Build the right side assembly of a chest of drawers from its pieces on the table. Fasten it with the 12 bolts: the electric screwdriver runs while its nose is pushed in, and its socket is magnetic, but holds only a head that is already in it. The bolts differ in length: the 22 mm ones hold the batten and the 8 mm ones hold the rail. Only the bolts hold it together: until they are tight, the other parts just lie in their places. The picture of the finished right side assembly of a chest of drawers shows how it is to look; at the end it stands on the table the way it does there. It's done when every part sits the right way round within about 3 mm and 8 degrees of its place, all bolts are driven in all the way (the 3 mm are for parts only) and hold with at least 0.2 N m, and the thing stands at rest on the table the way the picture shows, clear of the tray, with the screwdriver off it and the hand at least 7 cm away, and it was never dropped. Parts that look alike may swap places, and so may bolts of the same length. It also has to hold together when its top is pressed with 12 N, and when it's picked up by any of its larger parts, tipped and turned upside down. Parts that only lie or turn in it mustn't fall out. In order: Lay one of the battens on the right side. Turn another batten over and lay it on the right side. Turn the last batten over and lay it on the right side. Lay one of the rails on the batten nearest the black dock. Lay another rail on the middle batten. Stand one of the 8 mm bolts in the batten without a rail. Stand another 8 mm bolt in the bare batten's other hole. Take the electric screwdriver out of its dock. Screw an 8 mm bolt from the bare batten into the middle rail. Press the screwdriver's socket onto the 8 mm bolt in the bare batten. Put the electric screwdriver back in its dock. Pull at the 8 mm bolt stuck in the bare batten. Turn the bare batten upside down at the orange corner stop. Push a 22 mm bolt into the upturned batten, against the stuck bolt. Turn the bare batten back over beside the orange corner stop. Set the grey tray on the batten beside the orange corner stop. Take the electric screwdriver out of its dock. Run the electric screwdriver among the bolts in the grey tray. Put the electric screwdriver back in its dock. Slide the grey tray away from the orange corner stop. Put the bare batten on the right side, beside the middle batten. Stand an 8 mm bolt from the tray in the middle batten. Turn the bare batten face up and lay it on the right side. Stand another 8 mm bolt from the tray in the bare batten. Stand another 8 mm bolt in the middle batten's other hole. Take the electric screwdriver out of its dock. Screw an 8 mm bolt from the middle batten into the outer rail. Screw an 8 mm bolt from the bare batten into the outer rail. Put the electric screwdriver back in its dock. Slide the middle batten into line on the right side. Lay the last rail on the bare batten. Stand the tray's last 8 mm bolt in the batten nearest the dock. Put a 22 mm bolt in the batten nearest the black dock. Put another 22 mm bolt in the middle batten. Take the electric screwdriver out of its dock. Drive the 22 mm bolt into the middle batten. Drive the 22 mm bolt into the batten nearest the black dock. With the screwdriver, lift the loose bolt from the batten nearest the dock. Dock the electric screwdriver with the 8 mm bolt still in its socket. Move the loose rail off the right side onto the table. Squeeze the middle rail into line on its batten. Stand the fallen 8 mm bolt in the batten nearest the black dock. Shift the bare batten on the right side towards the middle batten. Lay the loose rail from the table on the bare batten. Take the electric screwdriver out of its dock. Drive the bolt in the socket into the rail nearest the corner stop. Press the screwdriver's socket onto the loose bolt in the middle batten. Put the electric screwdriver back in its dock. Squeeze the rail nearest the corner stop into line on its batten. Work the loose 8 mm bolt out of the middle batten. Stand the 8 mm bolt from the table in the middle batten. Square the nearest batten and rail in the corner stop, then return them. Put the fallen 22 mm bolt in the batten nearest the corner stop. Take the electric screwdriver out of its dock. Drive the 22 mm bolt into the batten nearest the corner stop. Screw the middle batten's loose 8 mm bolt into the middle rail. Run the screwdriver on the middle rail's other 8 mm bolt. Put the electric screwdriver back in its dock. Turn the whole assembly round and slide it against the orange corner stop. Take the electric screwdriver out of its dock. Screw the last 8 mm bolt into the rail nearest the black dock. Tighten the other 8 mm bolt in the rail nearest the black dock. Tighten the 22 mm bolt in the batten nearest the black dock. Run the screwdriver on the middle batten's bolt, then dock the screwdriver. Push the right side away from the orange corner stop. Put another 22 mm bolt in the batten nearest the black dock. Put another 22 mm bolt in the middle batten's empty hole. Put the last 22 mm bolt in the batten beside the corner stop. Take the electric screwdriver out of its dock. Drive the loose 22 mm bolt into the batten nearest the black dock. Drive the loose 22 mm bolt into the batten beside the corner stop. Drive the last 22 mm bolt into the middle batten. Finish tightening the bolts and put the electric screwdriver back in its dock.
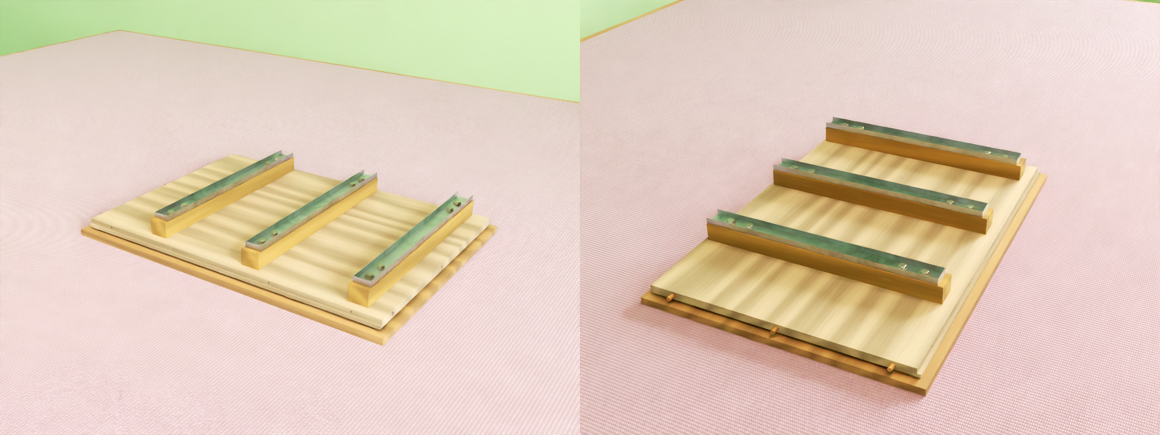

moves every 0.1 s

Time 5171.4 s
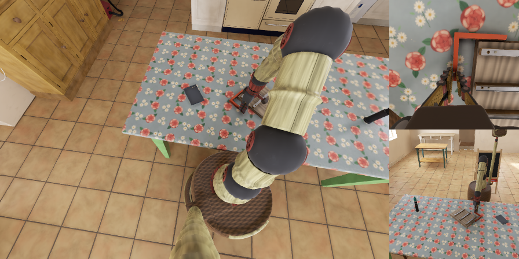C566 R577706378500600501568499573013e559551320

hold
hold
hold
R499496499500500499500
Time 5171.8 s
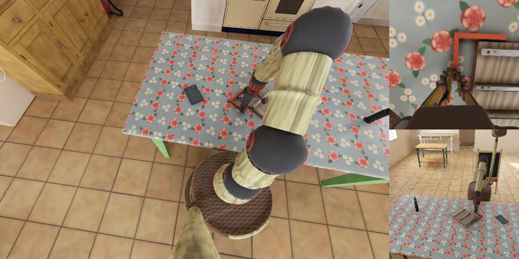C566 R577706378501600501568499573012e559551320

R499494499497500497500
R498493499494501494500
R497494501490502490500
R497493502487502486500
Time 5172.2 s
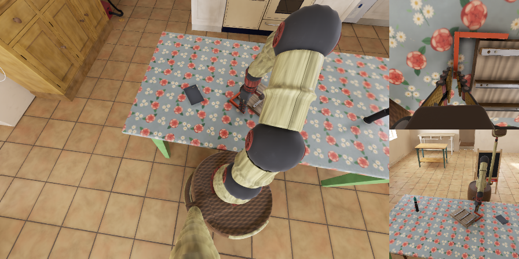C566 R576704379511599490570499572012e556551323

R496495503483502483500
R496497503481503480500
R496498503479503479500
R497498502479503479500
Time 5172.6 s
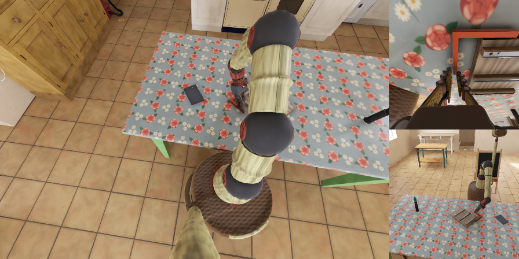C566 R575703380536586463572499569012e547561336

R497500501478502479500
R498501501478502480500
R498503501478501480500
R498503501479500480500
